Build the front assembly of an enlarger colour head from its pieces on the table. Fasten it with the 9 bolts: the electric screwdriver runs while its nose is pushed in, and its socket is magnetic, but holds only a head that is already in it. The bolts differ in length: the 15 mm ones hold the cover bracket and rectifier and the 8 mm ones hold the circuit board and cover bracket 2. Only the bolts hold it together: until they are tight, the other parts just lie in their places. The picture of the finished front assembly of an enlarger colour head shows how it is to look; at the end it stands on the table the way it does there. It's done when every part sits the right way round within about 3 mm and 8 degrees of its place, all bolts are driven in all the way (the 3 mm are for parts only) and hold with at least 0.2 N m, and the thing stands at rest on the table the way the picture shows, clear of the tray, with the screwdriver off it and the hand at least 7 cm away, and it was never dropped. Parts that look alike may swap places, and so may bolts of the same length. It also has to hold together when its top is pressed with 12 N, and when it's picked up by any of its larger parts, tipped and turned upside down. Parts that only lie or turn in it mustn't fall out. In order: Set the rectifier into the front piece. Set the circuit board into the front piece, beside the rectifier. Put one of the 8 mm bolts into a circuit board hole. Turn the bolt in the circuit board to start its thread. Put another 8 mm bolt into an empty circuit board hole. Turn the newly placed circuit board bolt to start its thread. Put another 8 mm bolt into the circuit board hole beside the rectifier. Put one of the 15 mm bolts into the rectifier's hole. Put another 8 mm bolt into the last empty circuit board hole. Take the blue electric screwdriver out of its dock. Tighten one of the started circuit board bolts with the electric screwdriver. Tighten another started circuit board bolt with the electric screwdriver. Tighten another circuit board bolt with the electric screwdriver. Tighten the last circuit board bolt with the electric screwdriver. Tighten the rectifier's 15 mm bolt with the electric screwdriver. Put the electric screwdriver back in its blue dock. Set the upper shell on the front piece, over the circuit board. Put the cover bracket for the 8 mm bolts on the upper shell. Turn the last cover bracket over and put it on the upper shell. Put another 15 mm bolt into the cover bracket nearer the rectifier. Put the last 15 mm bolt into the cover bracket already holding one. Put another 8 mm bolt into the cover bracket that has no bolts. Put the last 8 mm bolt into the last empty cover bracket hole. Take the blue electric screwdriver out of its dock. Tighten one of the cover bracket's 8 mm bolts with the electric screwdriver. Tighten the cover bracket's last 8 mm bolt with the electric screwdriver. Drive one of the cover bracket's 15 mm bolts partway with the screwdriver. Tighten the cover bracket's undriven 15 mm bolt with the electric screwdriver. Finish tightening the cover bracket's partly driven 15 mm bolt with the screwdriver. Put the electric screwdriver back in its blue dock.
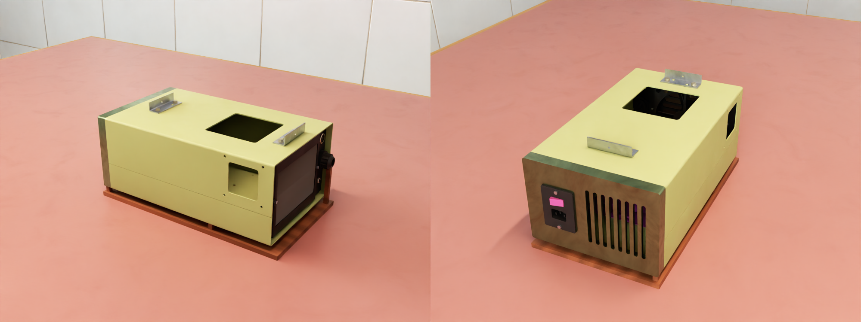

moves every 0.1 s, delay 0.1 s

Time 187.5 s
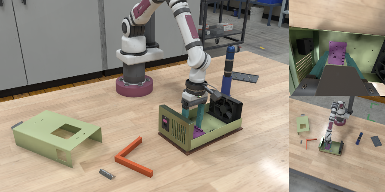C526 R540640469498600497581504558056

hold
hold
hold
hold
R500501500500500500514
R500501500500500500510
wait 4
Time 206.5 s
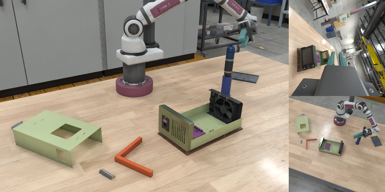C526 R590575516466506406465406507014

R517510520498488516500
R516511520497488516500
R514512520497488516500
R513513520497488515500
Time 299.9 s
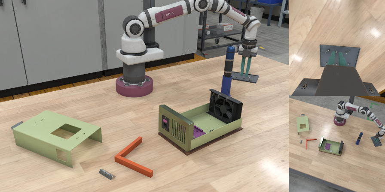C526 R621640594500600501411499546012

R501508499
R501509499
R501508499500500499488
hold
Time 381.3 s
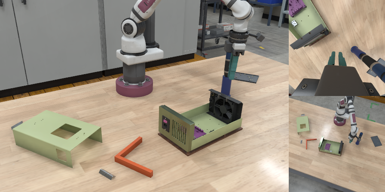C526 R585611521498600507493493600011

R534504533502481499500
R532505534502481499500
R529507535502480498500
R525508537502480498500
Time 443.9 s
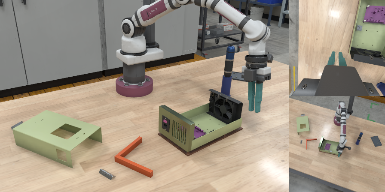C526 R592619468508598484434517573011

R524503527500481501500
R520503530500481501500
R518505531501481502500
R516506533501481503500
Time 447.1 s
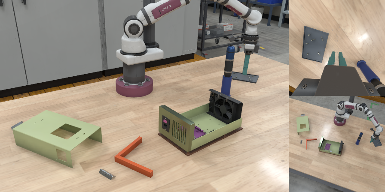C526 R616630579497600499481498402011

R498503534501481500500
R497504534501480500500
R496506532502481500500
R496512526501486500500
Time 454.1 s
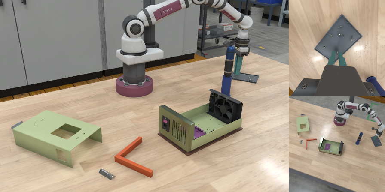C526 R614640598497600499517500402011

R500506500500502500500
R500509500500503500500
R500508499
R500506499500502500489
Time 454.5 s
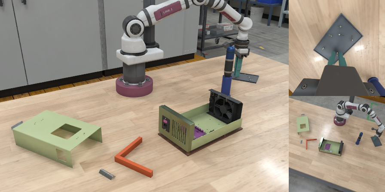C526 R614643598497600500514500401011

hold
hold
hold
hold
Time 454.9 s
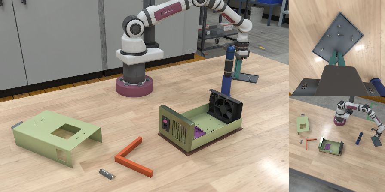C526 R614644597497600500513500401006

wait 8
R500496500500498500500
R500492500500494500500
R500492500500488500500
R500496500500483500500
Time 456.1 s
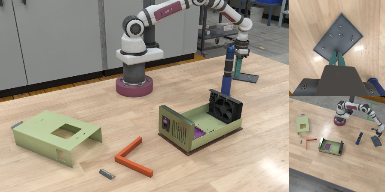C526 R614641597497600499521500402006

R500499500500481500500
R500500500500481500500
R500500500500480500500
R500500500500480500500
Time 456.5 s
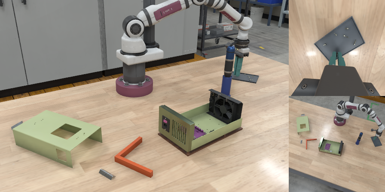C526 R614641598497600499547500412006

R500500500500480500500
R500500500500481500500
R500500501500480500500
R500500501500480499500
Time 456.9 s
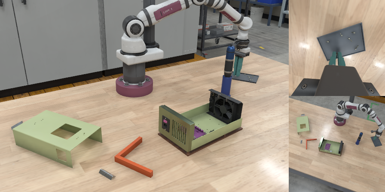C526 R614641598498600498570501429006

R500500500500480499500
R500500500500480500500
R500500500500481500500
R500501500500481500500
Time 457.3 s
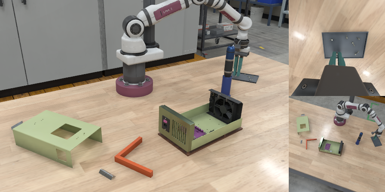C526 R614641598499600498587500451006

R500500500500480500500
R500500500500480500500
R500500500500480500500
R500500500500480500500
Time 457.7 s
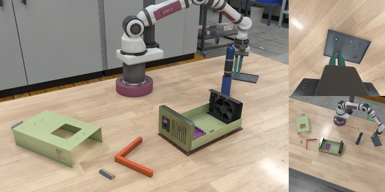C526 R614641598499600498598500478006

R500500500500480500500
R500499500500481500500
R500499500500481500500
R500499500500480500500
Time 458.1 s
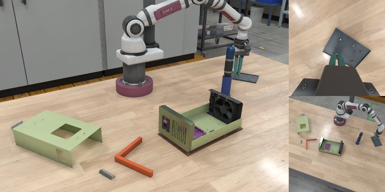C526 R614641599500600498600500506006

R501500500500480500500
R501500500500480500500
R500500500500480500500
R500501500500481500500
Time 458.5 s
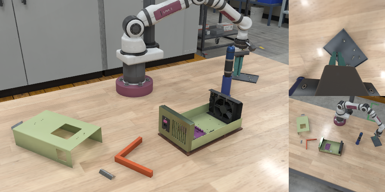C526 R614641599500600498594500534006

R500502500500481500500
R500503500500482500500
R500506500500488500500
R500507500500494500515
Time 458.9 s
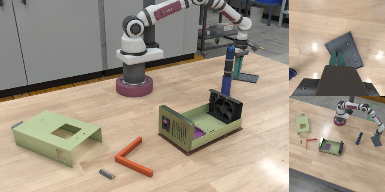C526 R614642599500600499583500555006

R500505500500498500506
hold
hold
hold
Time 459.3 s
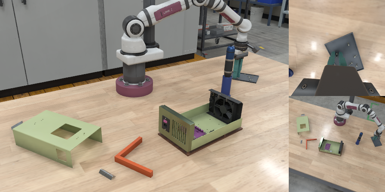C526 R614644599500600499582500557012

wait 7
R500498500499500499500
R500493499498500499500
R499491499494500500505
R499494499488500499500
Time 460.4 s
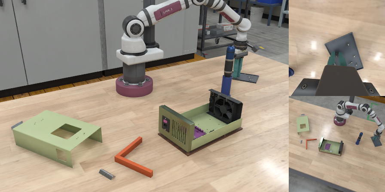C526 R614642599501600497582501557012

R499497498483501497500
R499499498481501496500
R499500498481501495500
R499500498481501493500
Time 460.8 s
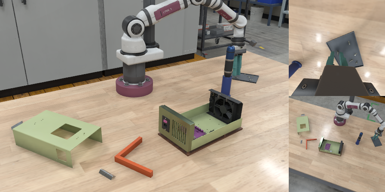C526 R613641598505596474583510555017

R500500499481501492500
R500500499482500491500
R500500499483499490500
R500499499484499489500
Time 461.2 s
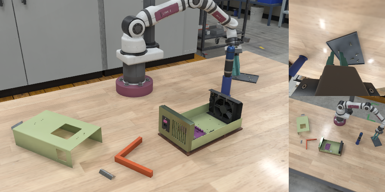C526 R613641597516585450585514551017

R500499499484499489500
R500498500484498488500
R500498500485497487500
R501498501486497487500
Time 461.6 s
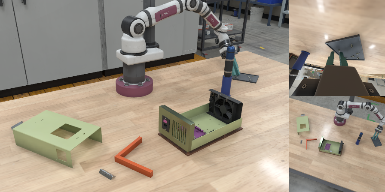C526 R613640597530568433586511550017

R501498502487496487500
R502498502487495486500
R501499502489494486500
R501499502492495489500
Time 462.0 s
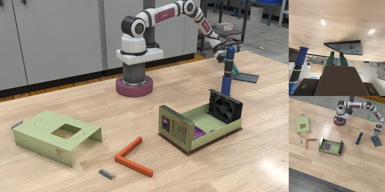C526 R614640597546548425584504554017

R501499502495496493500
hold
R500500500499499499500
hold
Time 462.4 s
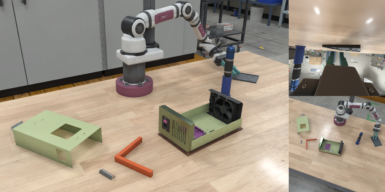C526 R614639598553539425582500558017

hold
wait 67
R500501500
R500502500500499500500
R500505501500498500500
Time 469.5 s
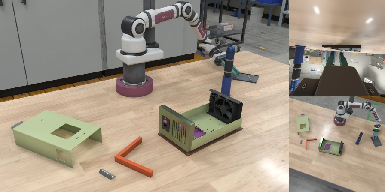C526 R614640597553539425581500558017

R499507501500497500500
R499508501500497500500
R499506501500497500500
hold
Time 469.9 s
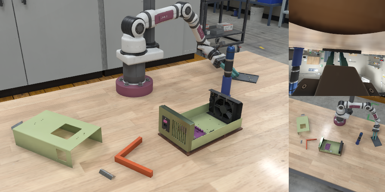C526 R614643598556539427579500561017

hold
R500501500
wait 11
R500501500500500500483
hold
hold
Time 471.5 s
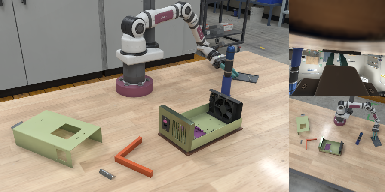C526 R614643598557538427579500562011

hold
hold
hold
hold
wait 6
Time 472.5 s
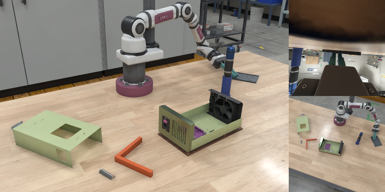C526 R614643598557538427579500562006

hold
hold
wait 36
R500498499
R500492499
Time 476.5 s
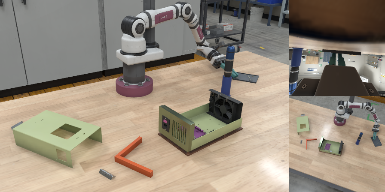C526 R614643598557538428579500562006

R500485497501501499500
R499480492501505498500
R498478484502509496500
R496481477504513493500
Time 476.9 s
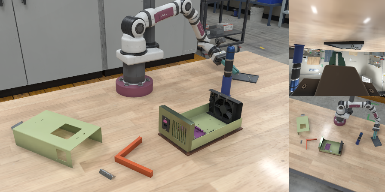C526 R614635595554539425582496557006

R494484472505515490500
R494486469505516490500
R494487469505516490500
R494488469505516490500
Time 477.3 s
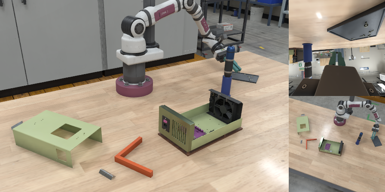C526 R612629583542538418591481538006

R494488470505516490500
R493488470504517490500
R493488471504517490500
R493488470504517490500
